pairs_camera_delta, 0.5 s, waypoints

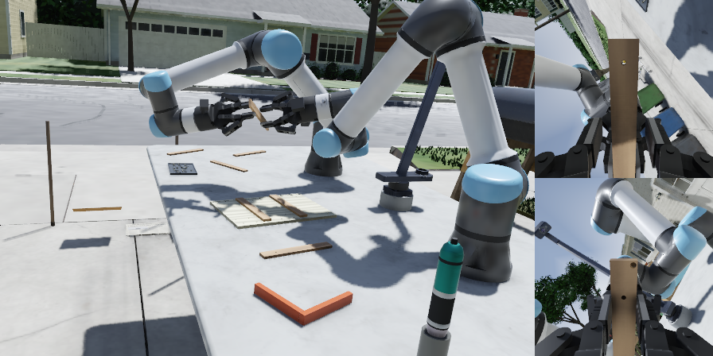R -60 -196 1328, 96 -13 -24, 6 96 -29, 23. L 2 -185 1375, -96 13 24, 5 95 -29, 42. Camera 443, 7 -96 -26

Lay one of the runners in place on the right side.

R: position x=+0 y=+0 z=+0 rotation rx=+0.0 ry=+0.0 rz=+0.3 grip=+19 | L: position x=+0 y=+0 z=+0 grip=-19
